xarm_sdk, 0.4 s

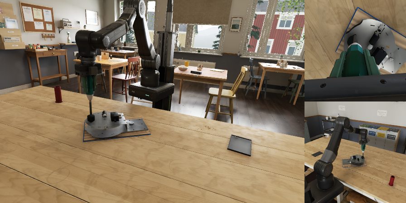R 678 69 971, -1 -2 -100, -100 10 0, 31. Base. Camera 1221 768 1227, -80 -50 -34, -55 83 5
arm.set_servo_cartesian([677.7, 69.2, 971.3, 179.8, -1.1, -95.6])
arm.set_gripper_position(240)
base.move(0.0, 0.0, 0.0)

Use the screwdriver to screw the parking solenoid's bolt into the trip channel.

arm.set_servo_cartesian([677.8, 69.4, 991.9, 179.8, -1.1, -95.6])
arm.set_gripper_position(5)
base.move(-0.1, 0.0, 0.0)
